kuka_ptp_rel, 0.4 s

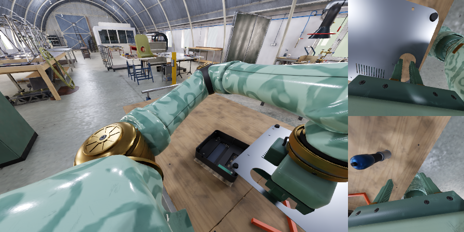R joints 99 75 -78 118 138 -124 -53, 423 -358 225, 0 0 -100, -64 -77 0, 72. L joints 114 33 -75 130 151 -130 -110, 363 113 305, 16 4 -99, -96 -25 -16, 18. Torso joints 262. Base. Head 69 33. Camera 129 83 556, 30 78 -55, 93 -36 0

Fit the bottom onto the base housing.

R: PTP_REL {A1 0.01, A2 0.11, A3 0.02, A4 0.10, A5 0.01, A6 0.02, A7 -0.02}
L: PTP_REL {A1 0.09, A2 -0.06, A3 -0.01, A4 0.06, A5 0.05, A6 0.04, A7 0.10}
L: GRIP(40.0)
SET_base({forward -1.9, left 14.0, turn_left 2.28})
